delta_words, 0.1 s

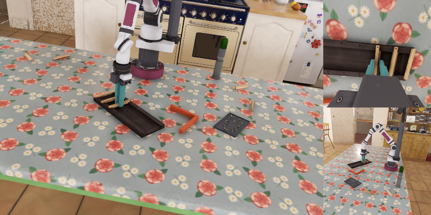R -98 618 1036, -2 100 -1, -69 0 72, 14. Camera 644, 6 51 86, 99 -12 0

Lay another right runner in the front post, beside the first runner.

R down 2 tipright 1 close 4
